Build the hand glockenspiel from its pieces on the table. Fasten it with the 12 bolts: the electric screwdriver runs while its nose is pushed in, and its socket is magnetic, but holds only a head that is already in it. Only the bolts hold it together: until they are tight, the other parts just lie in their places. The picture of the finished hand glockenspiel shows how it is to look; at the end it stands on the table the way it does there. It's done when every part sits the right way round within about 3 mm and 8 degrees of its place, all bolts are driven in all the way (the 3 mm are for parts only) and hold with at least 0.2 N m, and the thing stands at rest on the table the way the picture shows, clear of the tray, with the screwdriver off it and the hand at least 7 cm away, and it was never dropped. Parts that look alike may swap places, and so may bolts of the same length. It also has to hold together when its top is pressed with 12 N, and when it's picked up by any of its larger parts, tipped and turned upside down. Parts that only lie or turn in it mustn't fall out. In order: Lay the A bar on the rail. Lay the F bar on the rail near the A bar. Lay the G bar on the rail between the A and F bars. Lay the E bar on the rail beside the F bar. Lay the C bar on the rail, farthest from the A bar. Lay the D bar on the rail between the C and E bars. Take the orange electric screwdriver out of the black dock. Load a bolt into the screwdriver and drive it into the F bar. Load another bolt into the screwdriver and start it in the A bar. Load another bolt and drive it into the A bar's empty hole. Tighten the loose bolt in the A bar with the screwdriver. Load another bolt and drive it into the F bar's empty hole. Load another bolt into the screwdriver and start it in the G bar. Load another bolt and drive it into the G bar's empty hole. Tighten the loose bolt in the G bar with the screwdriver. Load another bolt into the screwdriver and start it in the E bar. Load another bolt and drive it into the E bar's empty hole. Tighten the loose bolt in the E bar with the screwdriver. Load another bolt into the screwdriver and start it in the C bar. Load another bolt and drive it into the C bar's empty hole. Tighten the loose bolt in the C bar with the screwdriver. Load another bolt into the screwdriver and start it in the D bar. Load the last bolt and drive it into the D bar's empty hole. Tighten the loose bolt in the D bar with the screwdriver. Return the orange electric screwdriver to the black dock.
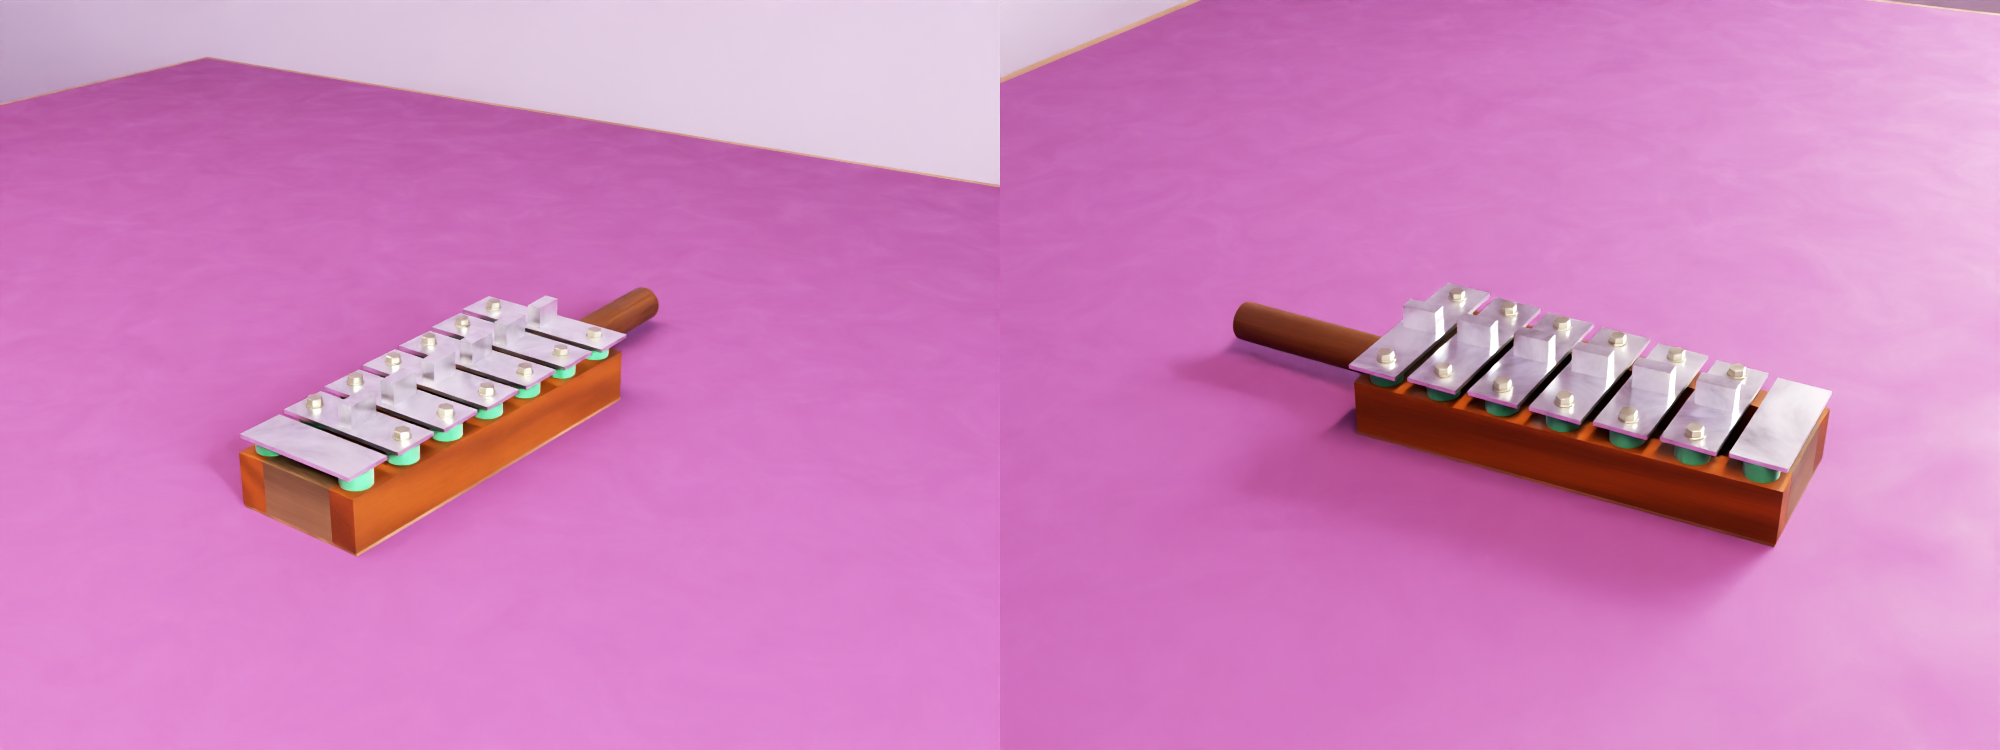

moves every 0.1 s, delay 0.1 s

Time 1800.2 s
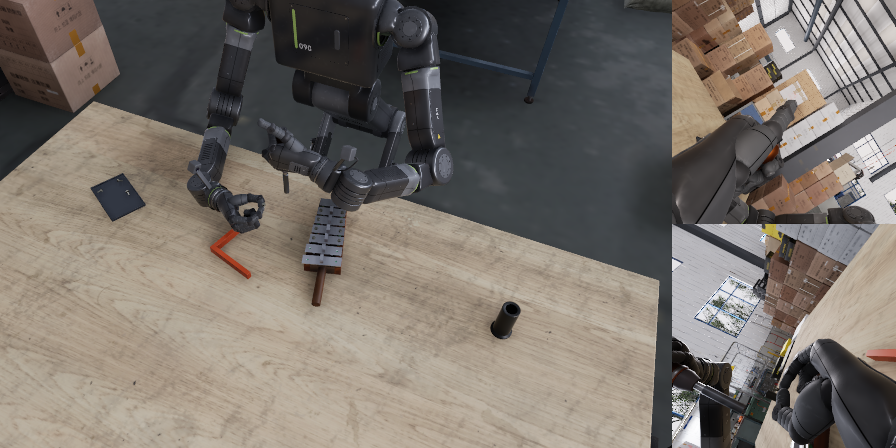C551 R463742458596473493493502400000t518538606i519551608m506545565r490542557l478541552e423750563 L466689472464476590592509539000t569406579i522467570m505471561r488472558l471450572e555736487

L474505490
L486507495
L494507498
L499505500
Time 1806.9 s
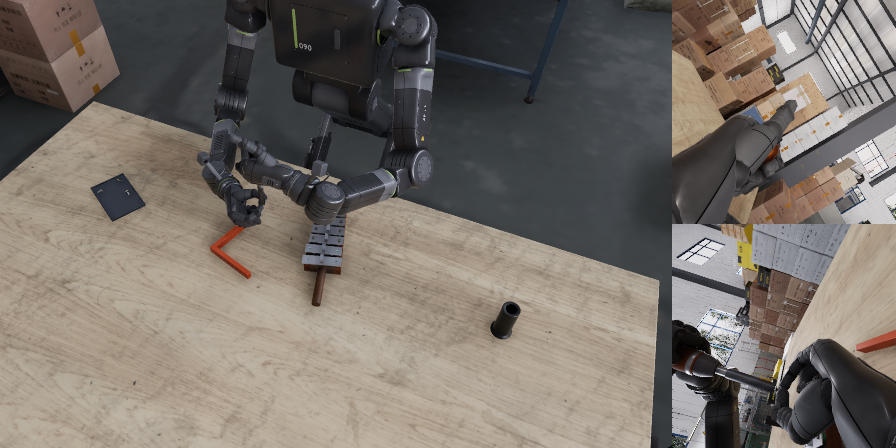C551 R463740457590466472476515404000t519537606i519551608m506545565r490542557l478541552e426753572 L457693468463474589591508540000t569406579i522467570m505471561r488472558l471450572e549735487

R500500500
R501502501500497500500t500504498
R500503501500495499500
R500503501500494499500
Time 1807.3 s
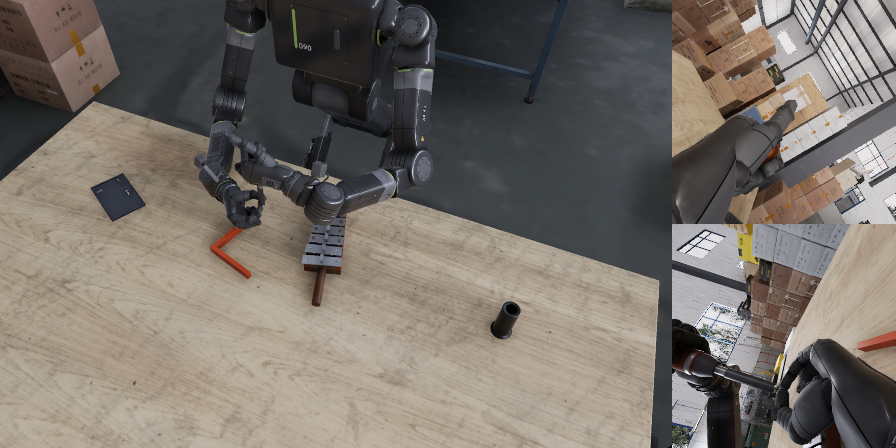C551 R463741457591465477481515403000t519537606i519551608m506545565r490542557l478541552e425752570 L457693468463474589591508540000t569406579i522467570m505471561r488472558l471450572e549735487

R500503500500493499500
R500504500500493500500
R500504500500493500500t500503499
R501502501499495500500
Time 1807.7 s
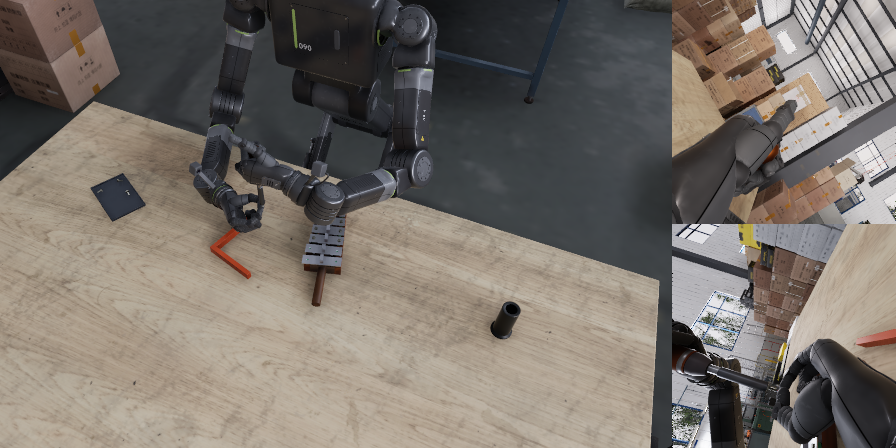C551 R463743457592464485490515402000t518539606i519550607m506545565r490542557l478541552e424751566 L457693468463474589591508540000t569406579i522467570m505471561r488472558l471450572e549735487

R501500501
R500499501500499500500
Rt500503499
hold
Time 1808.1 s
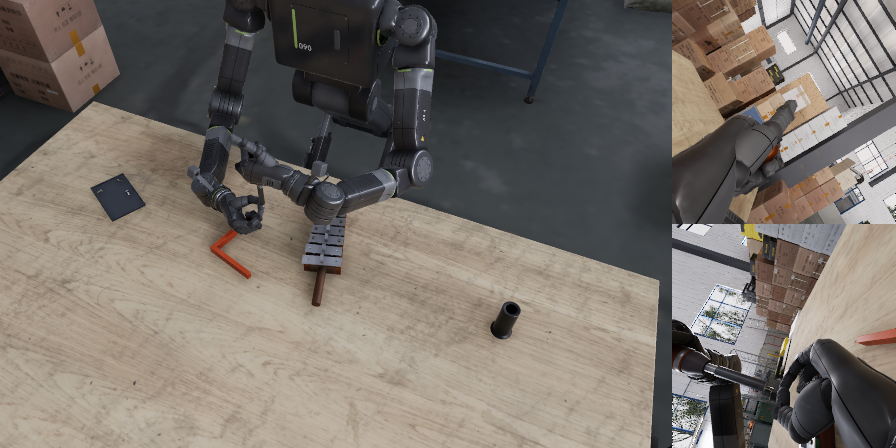C551 R463743457593464488493515401000t518539606i519550607m506545565r490542557l478541552e424750565 L457693468463474589591508540000t569406579i522467570m505471561r488472558l471450572e549736487

hold
hold
hold
hold
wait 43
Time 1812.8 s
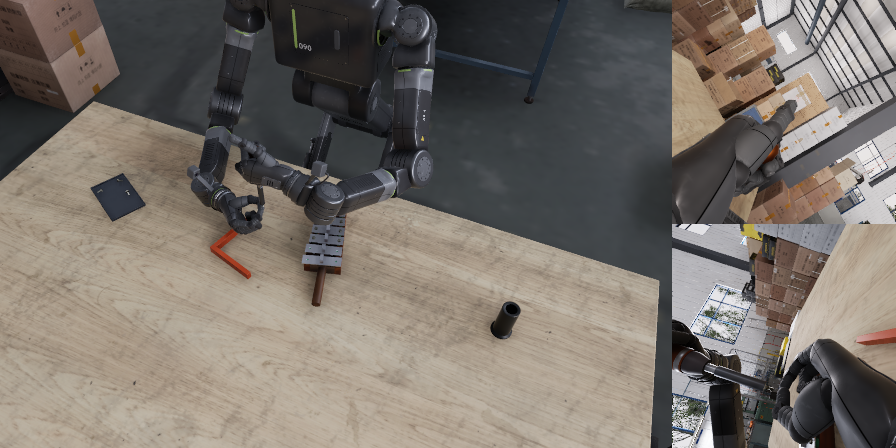C551 R463743457593464488493515401000t518539606i519550607m506545565r490542557l478541552e423750565 L457693468463474589591508540000t569406579i522467570m505471561r488472558l471450572e549736487

hold
hold
hold
hold
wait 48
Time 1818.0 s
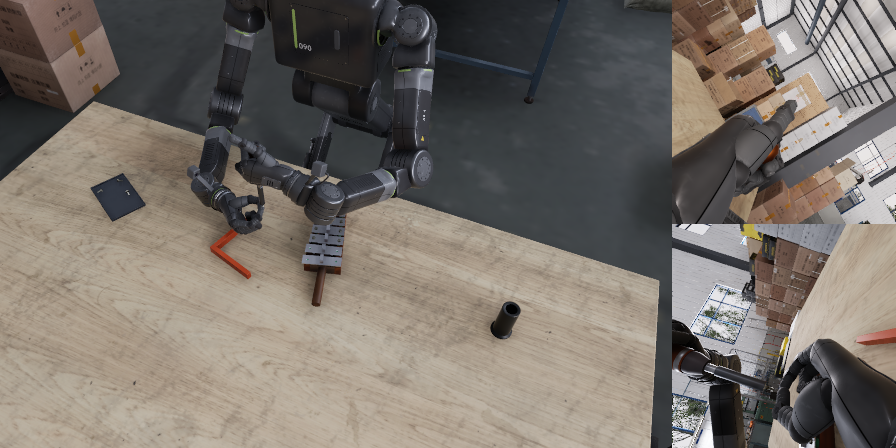C551 R463743457593464488493515401000t518539606i519550607m506545565r490542557l478541552e423750565 L457693468463474589591508540000t569406579i522467570m505471561r488472558l471450572e549736487

hold
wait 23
R500499501 L501498501
R497501502 L504498501
R494503502 L508497499499499500500
